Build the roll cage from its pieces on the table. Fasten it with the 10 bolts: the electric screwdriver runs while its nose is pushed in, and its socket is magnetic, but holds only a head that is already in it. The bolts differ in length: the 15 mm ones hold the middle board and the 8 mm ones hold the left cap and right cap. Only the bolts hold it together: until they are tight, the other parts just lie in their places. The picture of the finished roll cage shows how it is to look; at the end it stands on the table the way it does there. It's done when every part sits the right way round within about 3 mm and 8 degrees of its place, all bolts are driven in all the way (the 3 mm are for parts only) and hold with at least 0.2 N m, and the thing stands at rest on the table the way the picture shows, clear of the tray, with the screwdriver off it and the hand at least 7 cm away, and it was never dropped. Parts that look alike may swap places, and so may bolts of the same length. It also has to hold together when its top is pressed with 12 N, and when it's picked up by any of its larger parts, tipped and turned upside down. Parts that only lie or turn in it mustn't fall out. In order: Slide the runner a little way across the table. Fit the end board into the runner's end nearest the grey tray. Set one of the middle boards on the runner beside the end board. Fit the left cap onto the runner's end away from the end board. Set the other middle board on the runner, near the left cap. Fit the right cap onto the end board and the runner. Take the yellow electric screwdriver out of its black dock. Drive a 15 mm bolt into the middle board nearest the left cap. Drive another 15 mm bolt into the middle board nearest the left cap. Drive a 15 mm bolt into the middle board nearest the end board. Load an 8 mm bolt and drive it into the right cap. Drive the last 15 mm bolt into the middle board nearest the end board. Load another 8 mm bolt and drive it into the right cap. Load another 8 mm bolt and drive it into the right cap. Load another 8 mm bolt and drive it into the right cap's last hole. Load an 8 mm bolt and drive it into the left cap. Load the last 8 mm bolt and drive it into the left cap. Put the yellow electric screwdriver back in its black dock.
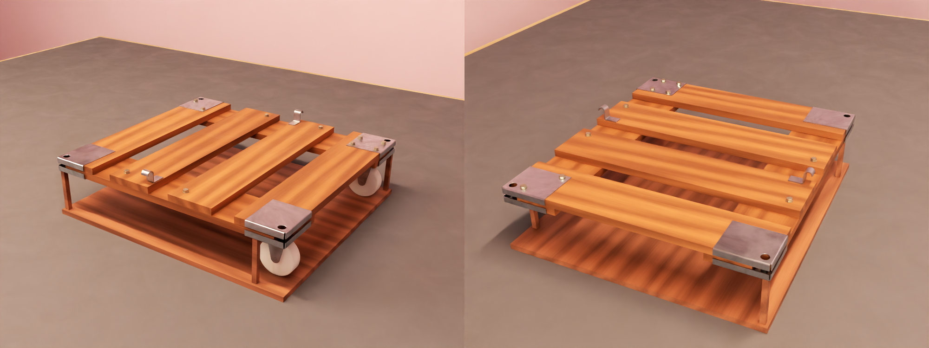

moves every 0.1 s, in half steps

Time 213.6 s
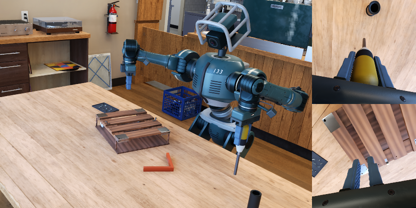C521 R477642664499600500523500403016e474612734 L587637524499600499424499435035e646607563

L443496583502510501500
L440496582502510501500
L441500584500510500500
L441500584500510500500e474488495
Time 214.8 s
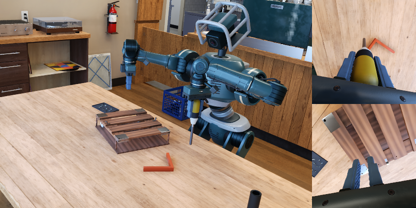C521 R477642664499600500523500403016e474612734 L550637577499600500412499453035e622601563

L447498578500510500500
L446498578501510502500
L443500583501510502500e428482523
L443498583500508500500
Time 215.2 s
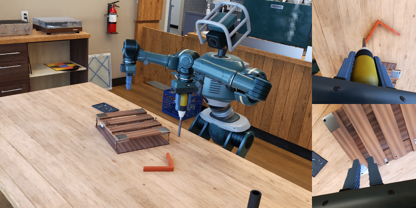C521 R477642664499600500523500403016e474612734 L539637594499600500408499460035e607598566

L449496575500508500500
L462496555
L477498536501504502500
L489498518
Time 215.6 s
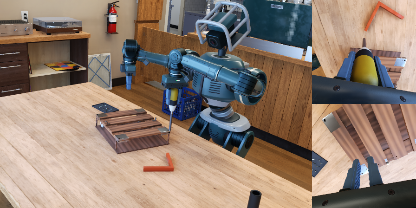C521 R477642664499600500523500403016e474612734 L530637607499600500407499464035e596596571

L496498507500502500500
hold
hold
hold
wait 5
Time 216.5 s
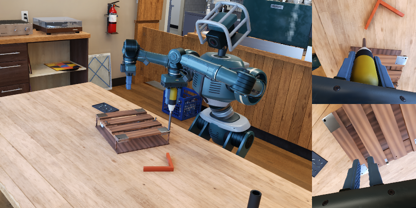C521 R477642664499600500523500403016e474612734 L530637608499600500407499464035e595596572

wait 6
B500498500
B499494500
B499490500
B499486500
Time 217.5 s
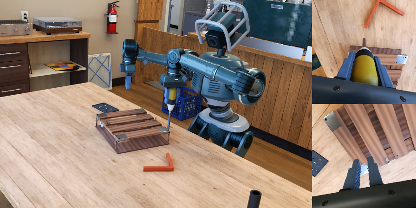C521 R476642665499600500523500403016e472612736 L529637609499600500407499464035e594596574

B499483500
B498479500
B498476500
B498473500
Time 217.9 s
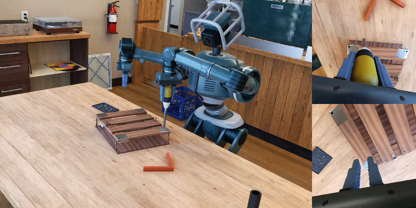C521 R471642672499600500523500403016e467612743 L523637616499600500407499464035e588596580

B497470500
B497467500
B497465500
B497464499
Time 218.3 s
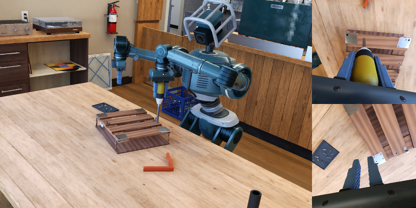C521 R462642683499600500523500403016e459612753 L515637627499600500407499464035e580596591

B496463499
B496461500
B497461500
B497460500
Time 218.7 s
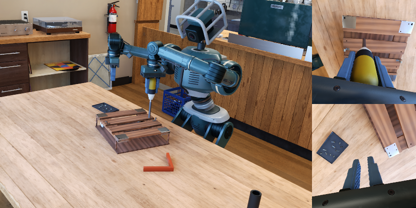C521 R452642696499600500523500403016e449612766 L505637640499600500407499464035e570596604

B497460500
B496460500
B496462500
B497463500
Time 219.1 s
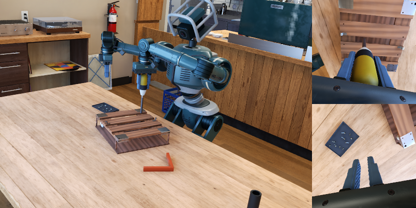C521 R443642707499600500522500403016e439612780 L496637651499600500407499465035e560596617

B497465500
B497466500
B497468500
B498471500
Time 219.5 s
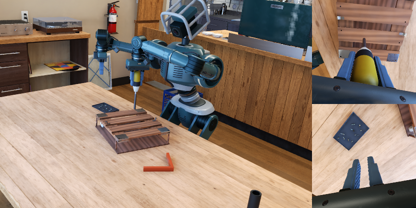C521 R433642720499600500522500403016e430612791 L486637664499600500407499465035e551596628

B498474500
B498478500
B498481500
B498484499
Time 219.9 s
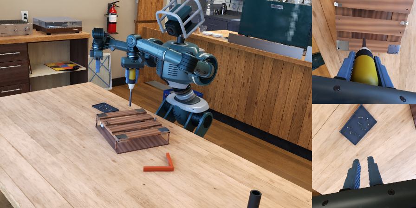C521 R427642728499600500522500403016e424612799 L480637672499600500407499465035e545596636

B499488499
B500492500
hold
hold
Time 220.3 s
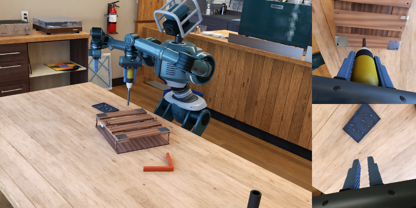C521 R424642731499600500522500403016e421612802 L477637675499600500406499465035e542596639

hold
hold
hold
hold
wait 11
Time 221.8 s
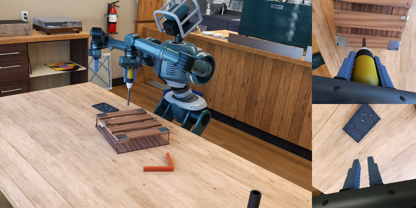C521 R425642731499600500522500403016e421612802 L477637675499600500406499465035e542596639

R502504501500496500500
R509510502500488500500e502492508
R518522505500476500494
R529534508500462500500
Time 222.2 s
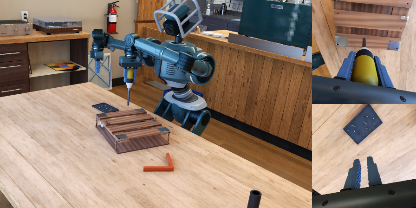C521 R427645731499600500534500406010e422612803 L477637675499600500406499465035e542596639

R539550512500448500500
R546558514500436500500e504516520
R546558516500434500500
R544552514500438500500
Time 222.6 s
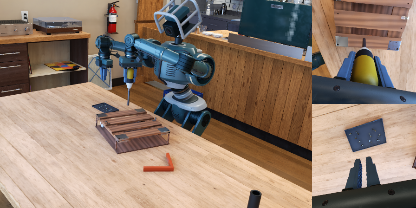C521 R436657734499600500572501431010e422615806 L477637675499600500406499465035e542597639

R536544510500450500500
R526532509500466500500
R516520506500480500500
hold
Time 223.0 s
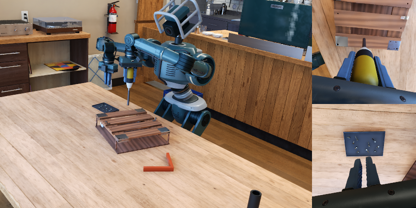C521 R441663736499600499585501448010e422618808 L477637675499600500406499465035e542597639

hold
hold
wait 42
R501500502500502500500
R501502502500510500500
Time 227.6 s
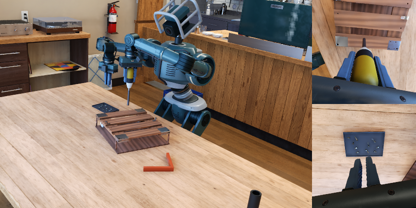C521 R441663736499600499585501447010e422618808 L477637675499600500406499465035e542597639

R502508499500524500503
R505514496499544498500
R507520496500562500497
R508524498500576500500
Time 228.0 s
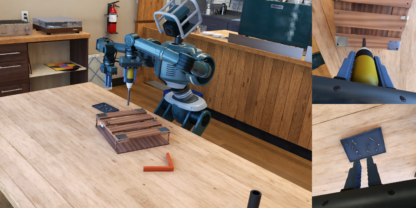C521 R442666735499600500561500421009e422620807 L477637675499600500406499465035e542597639

R508526498500584500500
R508526498500588500500
R510526497500588500500e499502496
R510524497498590501500
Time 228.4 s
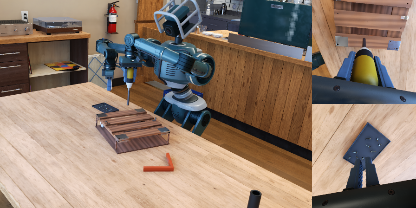C521 R444672734499600500502500400008e422621806 L477636675499600500406499465035e542596639

R509526495498594501500
R510526497500592500500
R510524497500590500500
R510526497500592500500
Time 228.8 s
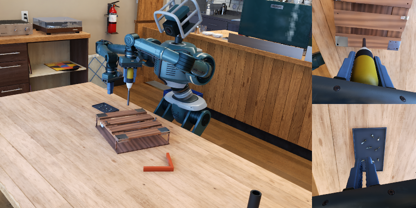C521 R446677734499600500440499420008e422623805 L477637675499600500406499465035e542596639

R510528497500592500500e498506494
R508528498500590500500
R508526498498584501500
R510530499500574500500
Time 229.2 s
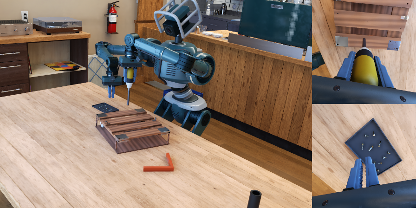C521 R448683733499600500406499465008e422626804 L477637675499600500406499465035e542596639

R510534497500560500500
R506538498500542500500
R502534499500526500500
R501524502
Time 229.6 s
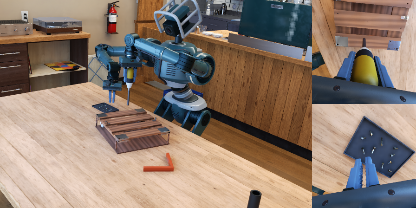C521 R449690733499600500400499497008e422629803 L477637675499600500406499465035e542596639

R501514502
R501506502
R500502500
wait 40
R500502500
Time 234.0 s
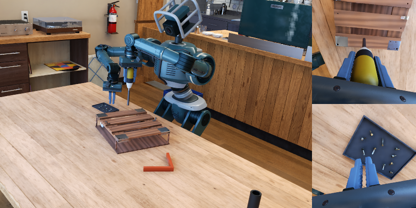C521 R449692733499600500400499498008e422630803 L477637675499600500406499465035e542596639

R500506500500502500500
R500514500
R500522500498502501500
R500526500498502501500
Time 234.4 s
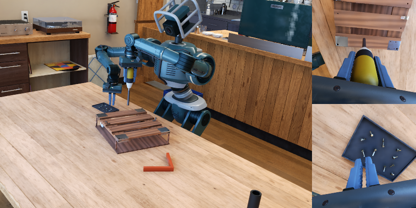C521 R449695733499600500400499499008e422631803 L477637675499600500406499465035e542596639

R499522498500502500500
R499518498
hold
hold
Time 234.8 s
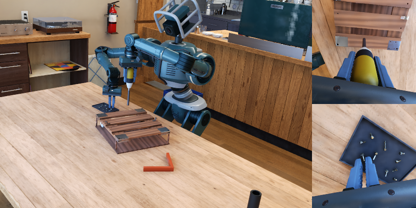C521 R449698733499600500400499500008e422633803 L477637675499600500406499465035e542596639

hold
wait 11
R500502500
R500504500
R499508498
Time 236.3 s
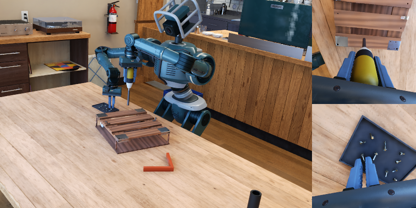C521 R449699733499600500400499500008e422633803 L477637675499600500406499465035e542596639

R499510498
R500508500
R501506502e498496499
R500506500
